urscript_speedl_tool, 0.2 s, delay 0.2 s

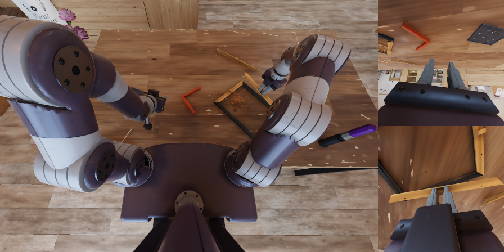R 393 660 468, -4 100 1, -51 -3 86, 17. L -128 561 360, 14 74 66, -95 -9 31, 34. Base. Head 0 68. Camera 749, 0 93 37, 100 0 0

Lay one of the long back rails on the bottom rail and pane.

speedl(in_tool([-0.014, -0.012, 0.048, 0.00, -0.03, -0.15]), a=5) # right
rq_move(255) # right
speedl(in_tool([0.061, 0.079, 0.006, -0.24, 0.40, -1.07]), a=5) # left
rq_move(163) # left
set_base([0.000, 0.000, 0.00])
set_head([0.00, 0.00])
